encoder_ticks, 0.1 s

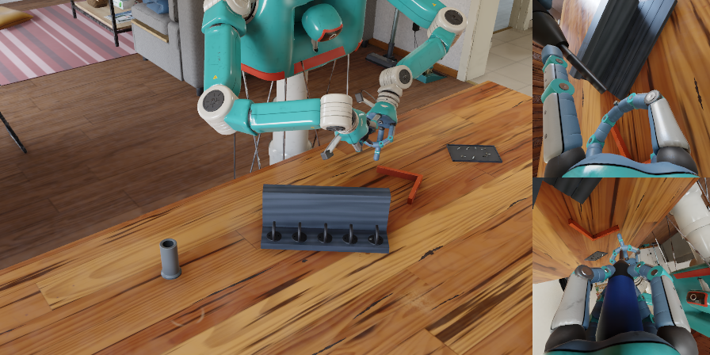R joints 37 43 -22 86 105 -95 -100, 440 -208 992, -26 75 -61, -59 38 71, 28, tips 0 -20 123, 20 0 123, 0 21 123, -22 0 122. L joints 61 26 -85 100 -148 31 -52, 401 -96 894, 27 -74 -62, -94 -33 -1, 0, tips 0 4 110, 90 0 114, 0 -5 110, -86 0 117. Torso joints 511. Base. Camera 1241 -1269 1702, -62 57 -54, 68 73 0
2470,2537,1796,3024,3242,970,907,28,0,-20,123,20,0,123,0,21,123,-22,0,122,2746,2342,1079,3191,360,2400,1455,0,0,4,110,90,0,114,0,-5,110,-86,0,117,511,0,0,2048

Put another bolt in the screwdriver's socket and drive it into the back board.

2470,2538,1797,3025,3243,969,908,13,1,12,101,-22,-1,87,5,-21,88,16,-1,92,2746,2342,1079,3191,359,2401,1456,0,0,4,109,90,0,114,0,-2,108,-86,0,117,511,0,0,2048
